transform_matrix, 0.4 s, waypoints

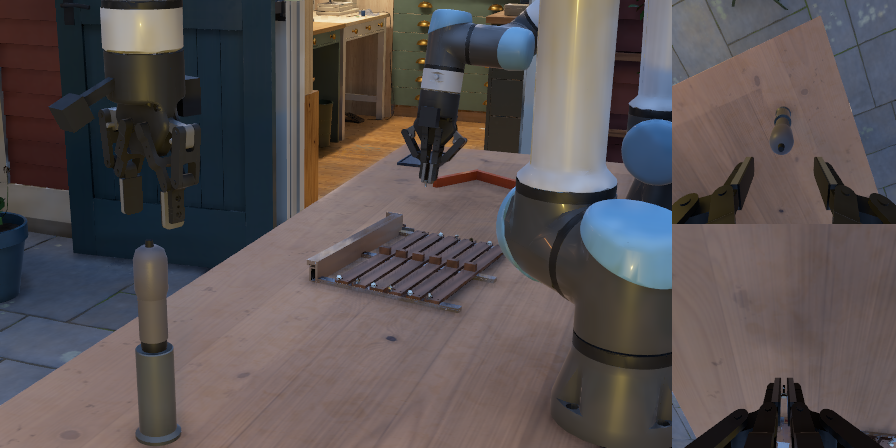R 485 -279 83, 6 17 -98, -100 6 -5, 6. L 511 643 256, -1 0 -100, 92 -39 -1, 63. Camera 13 1418 513, 35 -89 -29, -93 -37 1
right matrix: -0.051 -0.997 0.058 0.485 -0.984 0.060 0.168 -0.279 -0.171 -0.048 -0.984 0.083; gripper: 0.006
left matrix: 0.392 0.920 -0.005 0.511 0.920 -0.392 0.002 0.643 0.000 -0.005 -1.000 0.256; gripper: 0.063

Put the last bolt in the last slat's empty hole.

right matrix: -0.126 -0.990 0.066 0.444 -0.911 0.142 0.388 -0.154 -0.393 -0.012 -0.919 0.079; gripper: 0.000
